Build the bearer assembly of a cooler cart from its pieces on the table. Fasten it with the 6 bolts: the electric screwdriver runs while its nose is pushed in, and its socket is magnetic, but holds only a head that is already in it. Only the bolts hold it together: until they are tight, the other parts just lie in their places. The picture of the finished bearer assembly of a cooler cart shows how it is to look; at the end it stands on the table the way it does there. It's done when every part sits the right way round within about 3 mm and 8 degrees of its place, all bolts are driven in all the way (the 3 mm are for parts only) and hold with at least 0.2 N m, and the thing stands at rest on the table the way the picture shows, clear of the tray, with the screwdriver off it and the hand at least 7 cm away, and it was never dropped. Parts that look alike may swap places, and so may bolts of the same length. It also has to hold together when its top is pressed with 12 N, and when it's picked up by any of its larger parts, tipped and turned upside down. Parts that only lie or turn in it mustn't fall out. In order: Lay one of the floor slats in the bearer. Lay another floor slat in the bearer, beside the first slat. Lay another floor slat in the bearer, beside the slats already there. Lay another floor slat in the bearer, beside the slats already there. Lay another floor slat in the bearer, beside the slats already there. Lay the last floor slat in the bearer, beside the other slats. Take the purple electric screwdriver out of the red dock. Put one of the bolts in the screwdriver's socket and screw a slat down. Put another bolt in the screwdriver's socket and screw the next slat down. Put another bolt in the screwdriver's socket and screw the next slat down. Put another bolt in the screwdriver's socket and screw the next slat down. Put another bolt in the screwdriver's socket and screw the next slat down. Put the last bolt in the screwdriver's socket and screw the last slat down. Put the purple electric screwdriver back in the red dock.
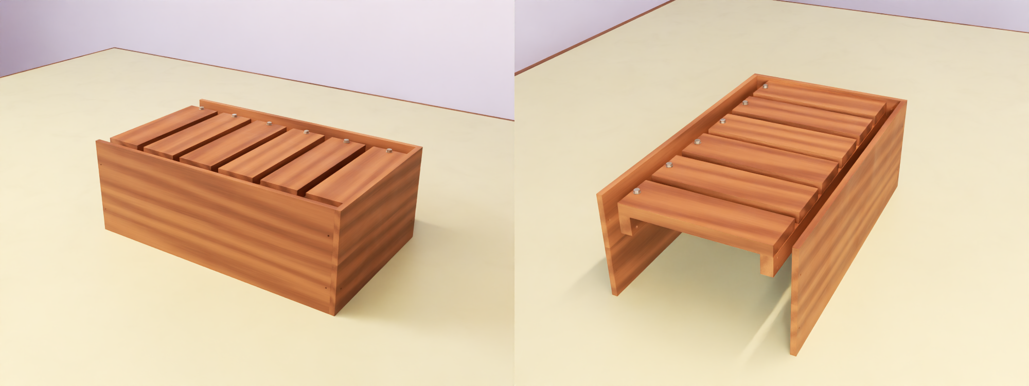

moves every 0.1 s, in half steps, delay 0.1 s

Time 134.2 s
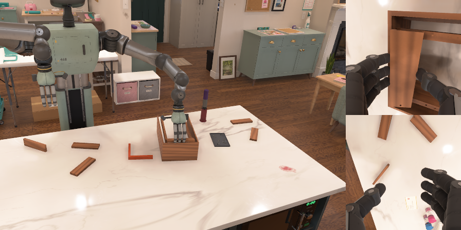C528 R358662575500600499539499408058t500461645i523537646m500537646r477537647e286583583 L516717591506595469486532594039t500529645i523472646m500472646r477472646e491642683

hold
Lt500501500i500498500m500499500r500499500
Lm500498500r500498500
Lt500504500i500496500m500496500r500496500
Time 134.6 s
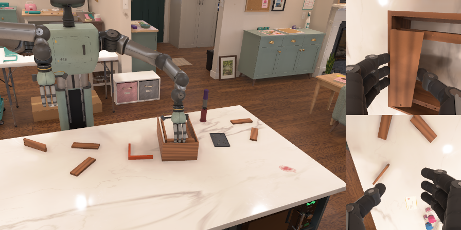C528 R358662575500600499539499408058t500461645i523537646m500537646r477537647e286583583 L516717591506595469486532594042t500531645i523471646m500471646r477471646e491642683

Lm500496500r500496500
Lt500504500i500497500
Lm500498500r500498500
hold
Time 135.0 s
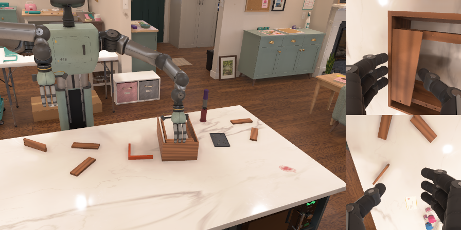C528 R358662575500600499539499408058t500461645i523537646m500537646r477537647e286583583 L516717591506595469486532594050t500535645i523467646m500467646r477467646e491642683

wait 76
L498492501
L498484501t500501500i500499500m500499500r500499500e500488492
L492472500501504498500t500504500i500495500m500496500r500496500
L483462501501510496500t500506500i500494500m500495500r500495500
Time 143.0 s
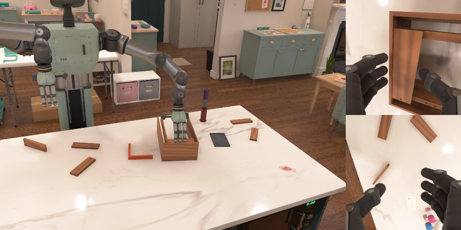C528 R358662575500600499539499408058t500461645i523537646m500537646r477537647e286583583 L516715591506595469487532594052t500535645i523466646m500466646r477466646e491641683

L463464504504522495500t500505500
L444466504505534489500r500497500
L423474506508548486500e505472497
L407482510511560484500e506458493
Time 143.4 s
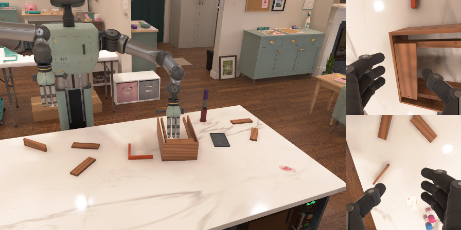C528 R358662575500600499539499408058t500461645i523537646m500537646r477537647e286582583 L507708591506595470508529595061t500540645i523461646m500462646r477462646e492638684

L400488514512566483500e503460489
L397494515512568483500e501466484
Re504498501 L397496515511570484500e497468474
L396498513512572487500e493464467
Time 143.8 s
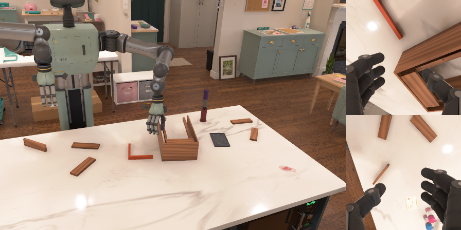C528 R358662575500600499539499408058t500461645i523537646m500537646r477537647e286583583 L486707594505597476556517581061t500541645i523461646m500462646r477461646e493629683

Re502496499 L392498511512572487500e488458457
L395500514510570486500e483460451
Re503496497 L392500513510572488500e479462446
L395508516512572489500e474468440
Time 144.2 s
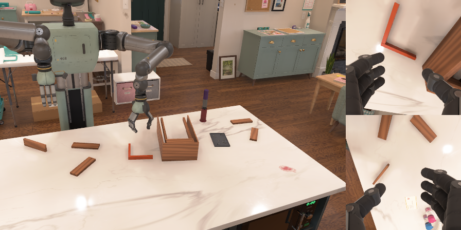C528 R358662575500600499539499408058t500461645i523537646m500537646r477537647e286581583 L463706596504598481591504541061t500541645i523461646m500462646r477461646e491621676

L398508513511572491500
L397506511509572492500e463480435
L396512513511570493500e456474430
L399506509511570493500
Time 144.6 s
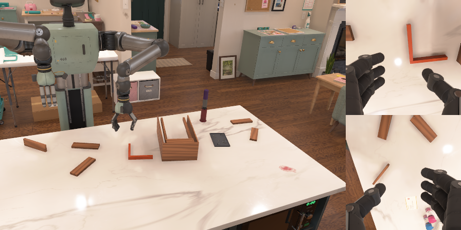C528 R358663575500600499539499408058t500461645i523537646m500537646r477537647e286582583 L441709599503599487599496487061t500541645i523461646m500462646r477461646e485615663

L401508510508570494500e449488433
L400514514507570496500
L402518514509570497500
L402524514509570497500
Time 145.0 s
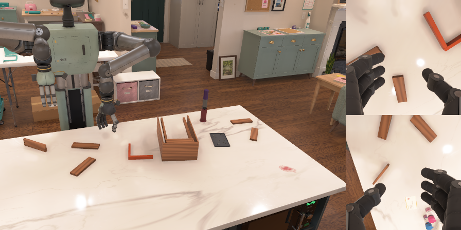C528 R358662575500600499539499408058t500461645i523537646m500537646r477537647e286582583 L419712601502600493578494438061t500541645i523461646m500462646r477461646e474612648

L402530512509572498500
L402538514508574500500
L411546513508570500500e426522448
Re503502497 L424554510506564502500
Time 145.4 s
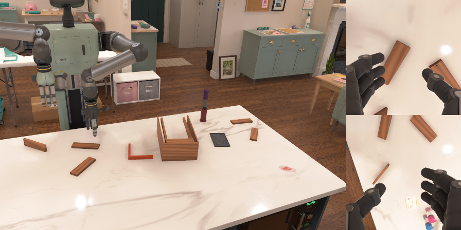C528 R358662575500600499539499408058t500461645i523537646m500537646r477537647e286582583 L397720604501600499534499406061t500541645i523461646m500462646r477461646e458615634

L444554506504552501500e448542472
Re503496497 L465552506502534501500
L481544509501520502500e480538492
R503496503500500500500 L493522504
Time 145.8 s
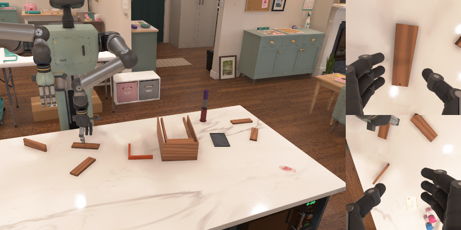C528 R358662574500600499539499408058t500461645i523537646m500537646r477537647e286583583 L386731605501600502500502400061t500541645i523461646m500462646r477461646e446623627

L500516506
hold
hold
hold
hold
